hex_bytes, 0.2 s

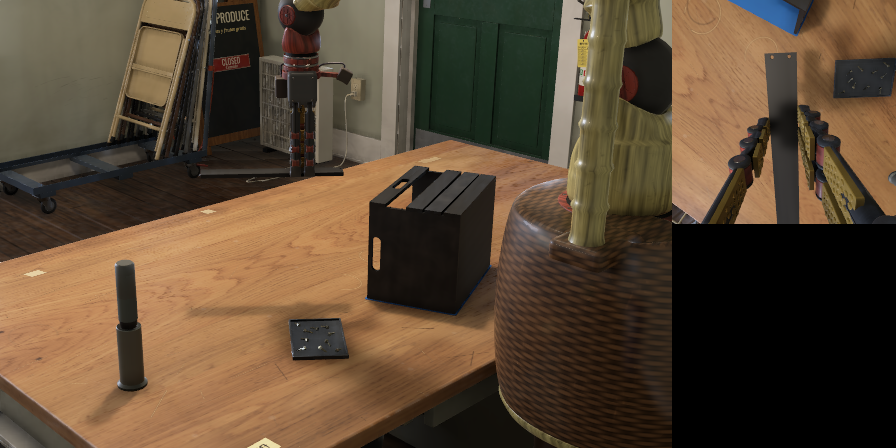R -58 508 1733, 0 100 2, 10 2 -100, 30. Base. Camera 778, 0 34 94, 100 -1 0

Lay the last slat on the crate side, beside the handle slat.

A3574D8117FF7F65BFD92800800800
